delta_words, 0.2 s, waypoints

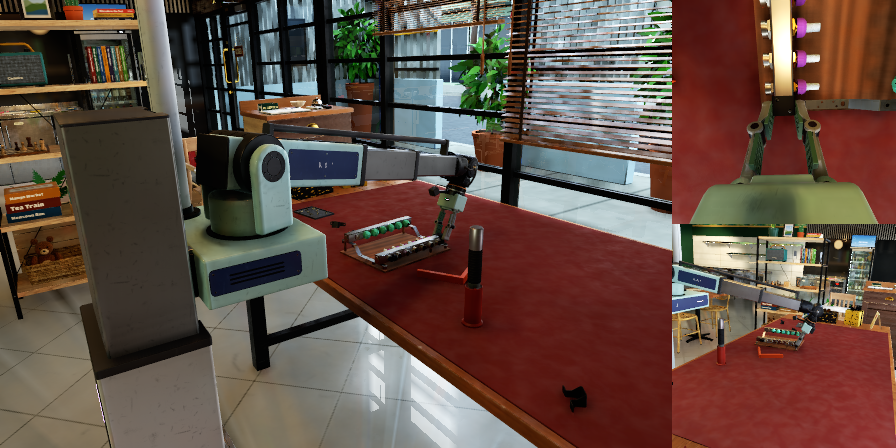R 314 548 1534, -33 91 -25, -59 0 81, 26. Base. Camera 593, -1 31 95, 100 4 0

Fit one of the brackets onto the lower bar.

R down 2 close 26
